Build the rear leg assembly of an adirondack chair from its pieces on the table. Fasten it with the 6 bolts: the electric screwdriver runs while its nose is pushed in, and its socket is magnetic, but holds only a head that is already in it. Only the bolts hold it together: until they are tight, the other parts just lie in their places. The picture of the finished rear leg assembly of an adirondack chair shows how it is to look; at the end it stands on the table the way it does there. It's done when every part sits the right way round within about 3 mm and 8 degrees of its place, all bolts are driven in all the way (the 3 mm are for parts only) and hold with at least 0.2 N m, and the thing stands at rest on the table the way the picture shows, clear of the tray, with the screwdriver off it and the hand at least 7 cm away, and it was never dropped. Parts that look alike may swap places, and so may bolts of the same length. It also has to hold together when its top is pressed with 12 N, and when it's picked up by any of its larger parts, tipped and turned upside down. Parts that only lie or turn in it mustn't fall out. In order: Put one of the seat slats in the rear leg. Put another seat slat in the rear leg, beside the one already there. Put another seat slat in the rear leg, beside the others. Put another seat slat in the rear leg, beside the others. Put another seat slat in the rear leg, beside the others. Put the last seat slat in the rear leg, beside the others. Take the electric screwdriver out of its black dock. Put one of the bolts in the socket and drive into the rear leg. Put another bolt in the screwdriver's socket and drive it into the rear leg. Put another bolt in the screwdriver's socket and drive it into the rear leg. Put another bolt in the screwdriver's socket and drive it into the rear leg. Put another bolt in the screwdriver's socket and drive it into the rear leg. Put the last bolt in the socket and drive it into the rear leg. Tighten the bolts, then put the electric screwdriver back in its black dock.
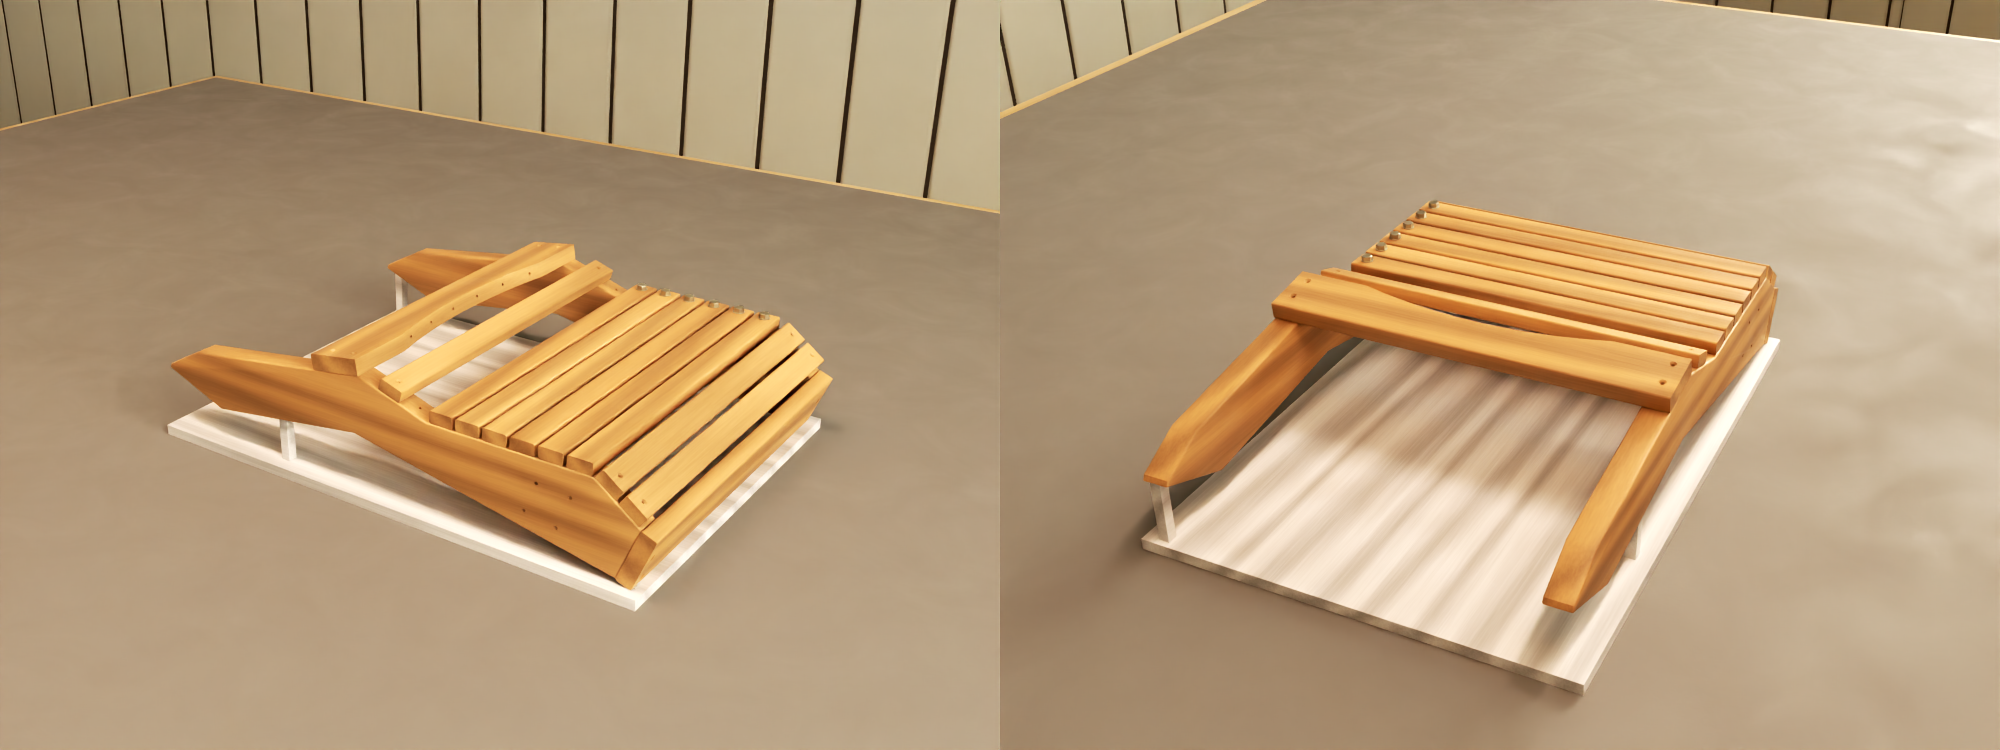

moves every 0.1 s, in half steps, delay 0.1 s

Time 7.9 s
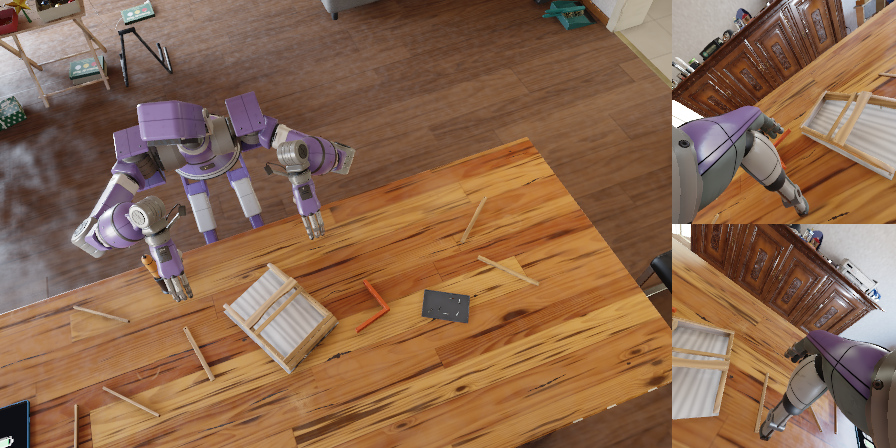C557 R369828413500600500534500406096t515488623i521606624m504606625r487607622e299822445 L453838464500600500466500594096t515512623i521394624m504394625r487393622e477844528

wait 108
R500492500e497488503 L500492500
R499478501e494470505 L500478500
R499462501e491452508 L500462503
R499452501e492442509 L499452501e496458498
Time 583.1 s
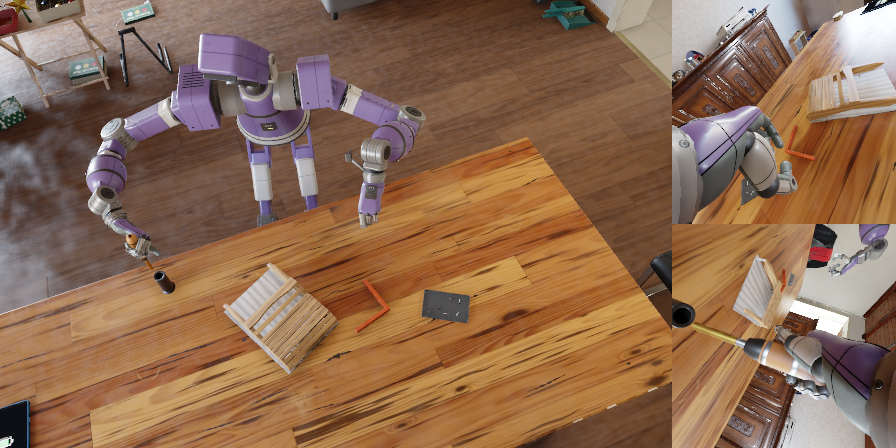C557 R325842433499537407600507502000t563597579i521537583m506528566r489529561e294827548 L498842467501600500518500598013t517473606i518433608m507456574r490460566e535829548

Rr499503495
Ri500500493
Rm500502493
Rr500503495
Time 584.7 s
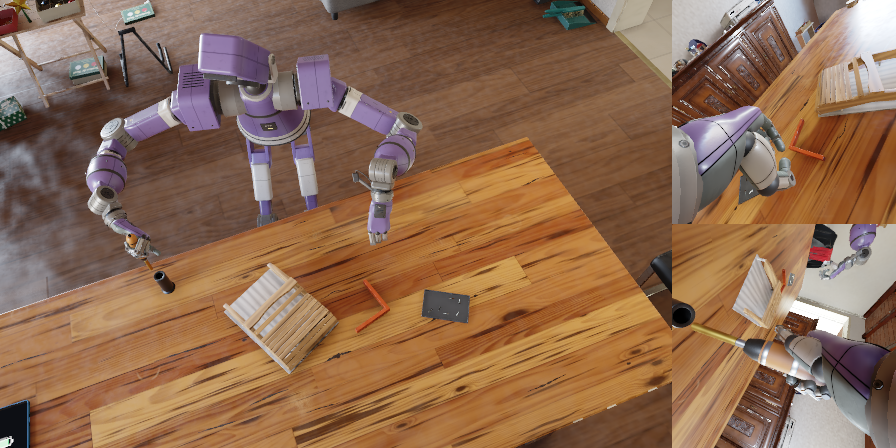C557 R325842433499537407600507502000t563597579i521535582m506528565r489528559e294827548 L505855456500600501511499599004t517467607i519440608m507456574r490460566e531835545

L542574436497488500500t500497498i500505498m500500499r500500499
L542574436497486500500t501494496i501508496m500500497r500500497
Rr499503495 L542574436499486499500t501492496i501509495
L542572436499488499500t500501501i499497501m500500501r500500501
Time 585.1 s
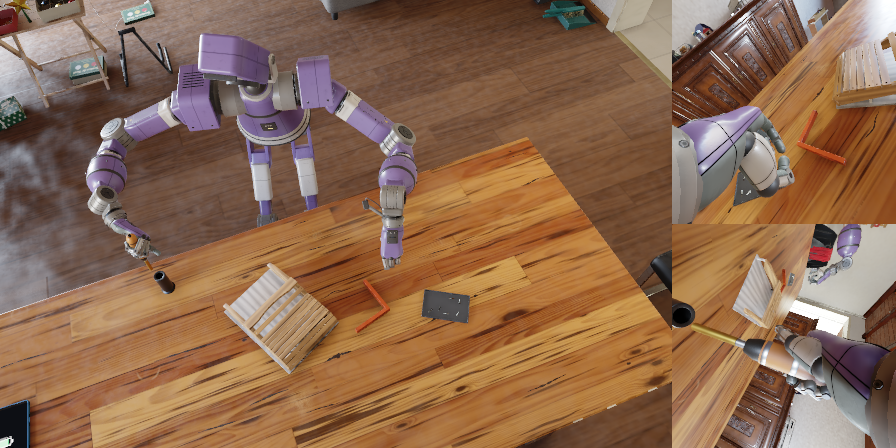C557 R325842433499537407600507502000t563597579i521535582m506527565r489528558e294827548 L515872441500600500501500600000t518463604i519446606m507456573r490460564e523842536

Rm499503495 L543572435499488499500i499494503
L539562444499490499500
L527546458497492500500
L516526475497494500500
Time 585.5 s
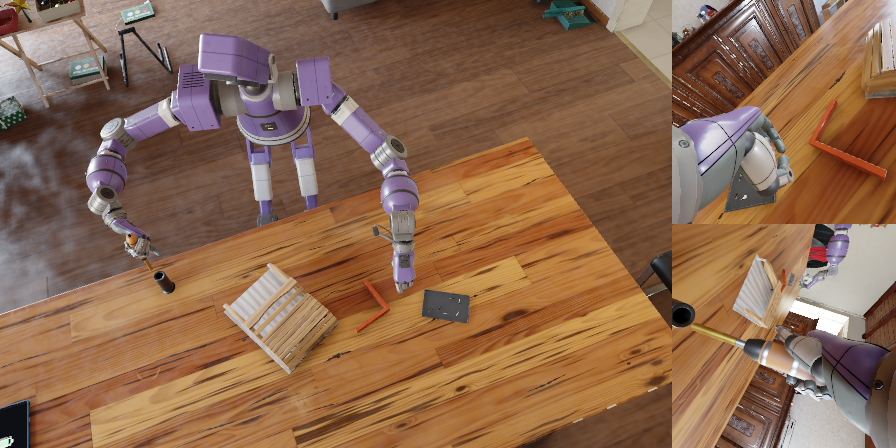C557 R325842433499537407600507502000t563597579i521535582m506527565r489528558e294827548 L523886429500600501494499600000t518465606i519442608m507456574r490460566e516843525

L506510489
hold
L500500500499500499500
hold
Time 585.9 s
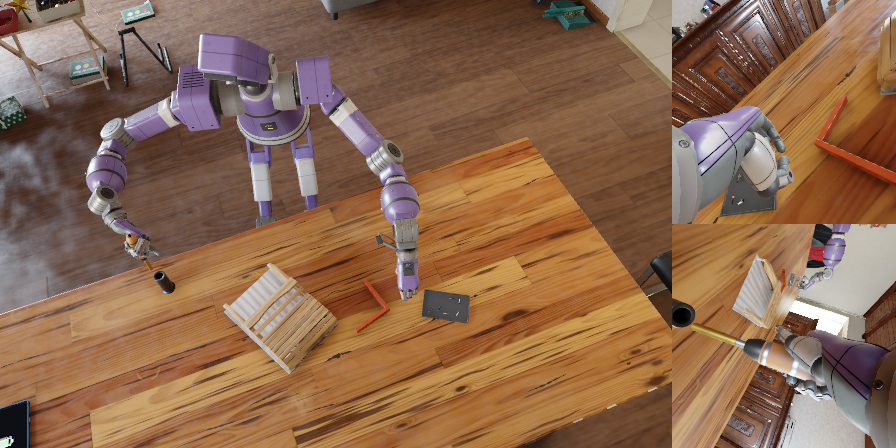C557 R325842433499537407600507502000t563597579i521535582m506527565r489528558e294827548 L525888427500600500492500600001t518465606i519442608m507456574r490460566e515843524

hold
L500500500 B501500501
B508502508
B521507521
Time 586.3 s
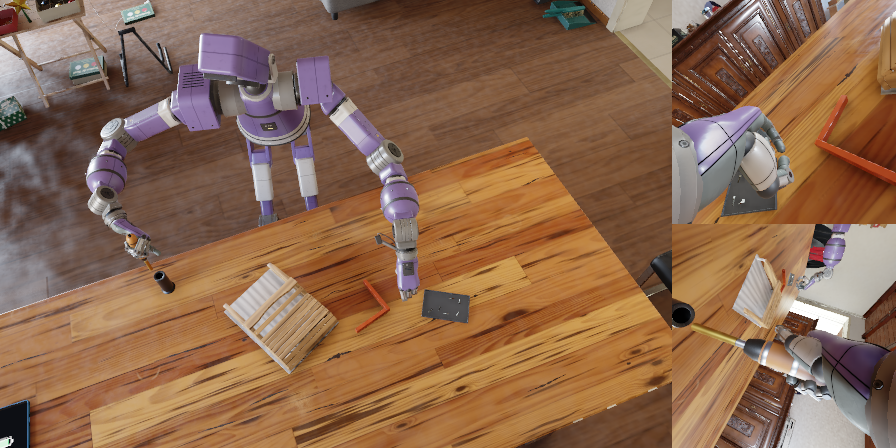C557 R325842432499536407600507502000t563597579i521535582m506527565r489528558e294827548 L525888427500600500492501600001t518465606i519442608m507456574r490460566e515843524

B536512536
B549517549
R505502493 B555519555
B556519556
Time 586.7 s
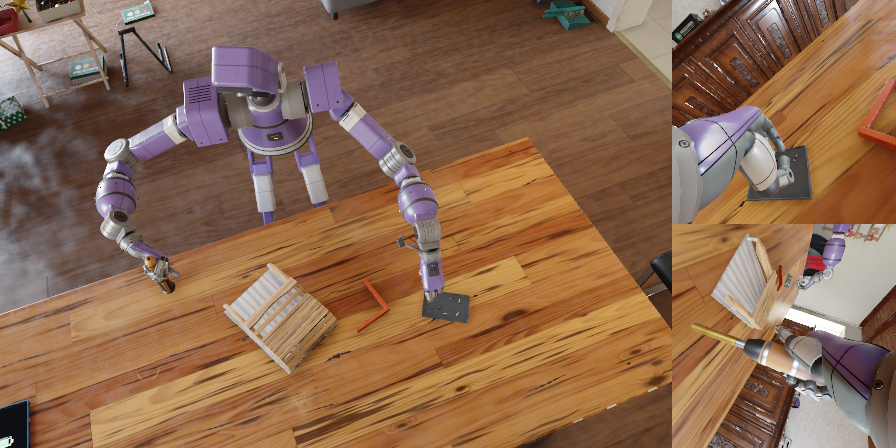C557 R354842404512537408599507515000t563597579i521535582m506527565r489528558e308827514 L553888424500600500479500598001t518465606i519442608m507456574r490460566e530843520

B551517551
B542514543
B529510530
B514505515
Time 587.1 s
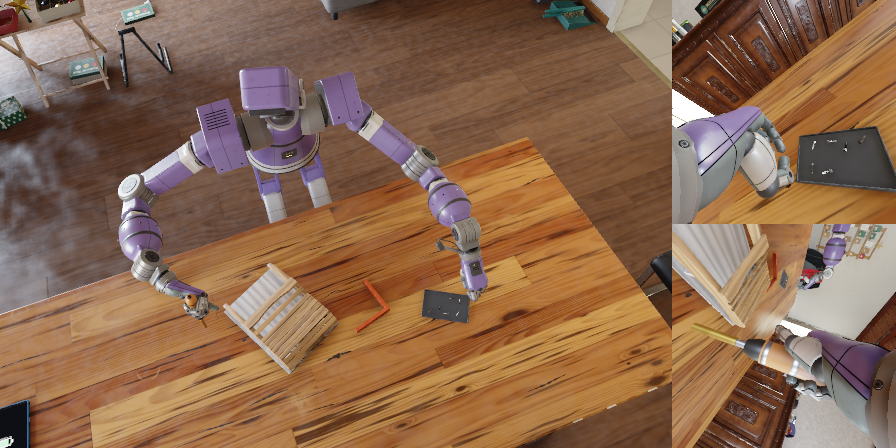C557 R383842381522537410596507527000t563597579i521535582m506527565r489528558e322827488 L578889425500600500467500595001t518465606i519442608m507456574r490460566e542843518

hold
hold
hold
hold
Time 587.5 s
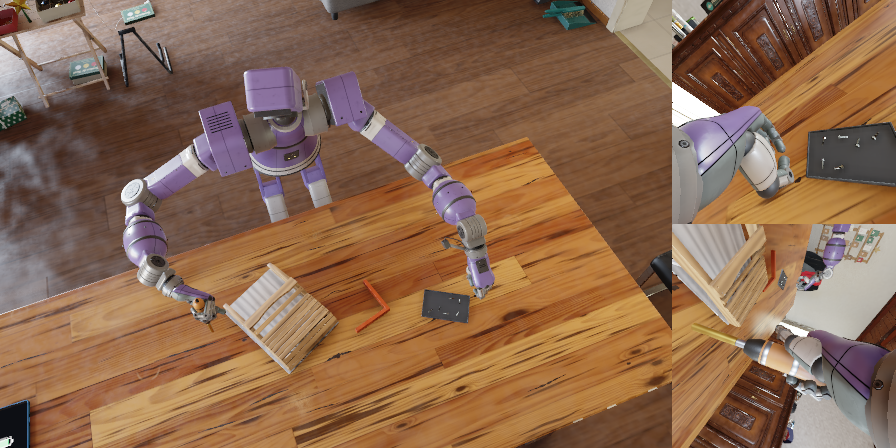C557 R386842380524536410596507528000t563597579i521535582m506527565r489528558e326827482 L580888427500600499466501594001t518465606i519442608m507456574r490460566e545843518

hold
hold
hold
hold
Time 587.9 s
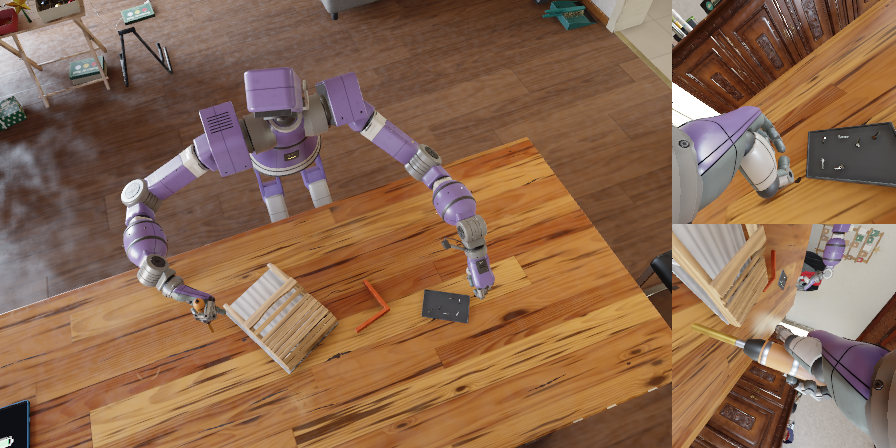C557 R386842380524537410596507528000t563597579i521535582m506527565r489528558e326827482 L580888426500600500466500594001t518465606i519442608m507456574r490460566e545843518

hold
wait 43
R504502502504500499500 L499502501500496500500
R510508505512502495500 L497504503499488501500
R517514507520504493500 L496508504497478503500
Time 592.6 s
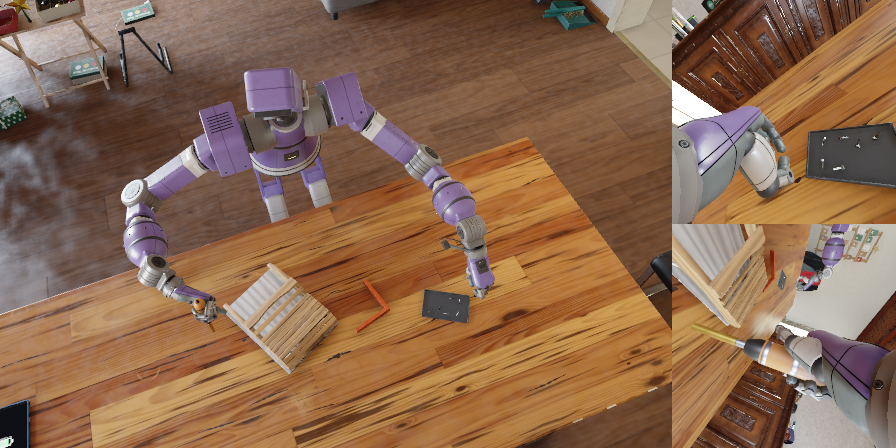C557 R387842380524538411596505528000t563597579i521535582m506527565r489528558e326827482 L580889426500600500464500593001t518465606i519442608m507456574r490460566e545843518

R523520511529506490500 L493510504494470505500
R528524513535508488500 L491514505494466505500
R528526513536508487500 L491514505494464505500
R529526512535506485500 L491516505494464505500
